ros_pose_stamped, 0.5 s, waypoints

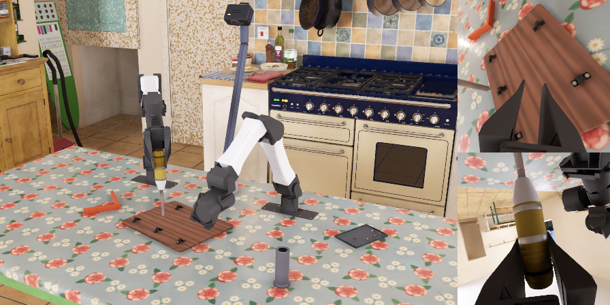R 417 0 997, 67 59 -44, -65 76 2, 36. L 343 97 845, -22 -76 -61, -48 63 -61, 26. Camera 1764 1012 1600, -83 -47 -32, -49 87 -1
right_pose: {position: {x: 0.4172, y: 0.0000, z: 0.9966}, orientation: {x: -0.292, y: 0.798, z: 0.191, w: 0.492}}
right_gripper: {position: 0.0362}
left_pose: {position: {x: 0.3434, y: 0.0966, z: 0.8449}, orientation: {x: 0.183, y: -0.877, z: 0.391, w: 0.209}}
left_gripper: {position: 0.0260}

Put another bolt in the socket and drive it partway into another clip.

right_pose: {position: {x: 0.4410, y: -0.0141, z: 0.9681}, orientation: {x: -0.273, y: 0.809, z: 0.166, w: 0.494}}
right_gripper: {position: 0.0262}
left_pose: {position: {x: 0.3593, y: 0.1037, z: 0.8357}, orientation: {x: -0.130, y: -0.909, z: 0.387, w: 0.078}}
left_gripper: {position: 0.0370}
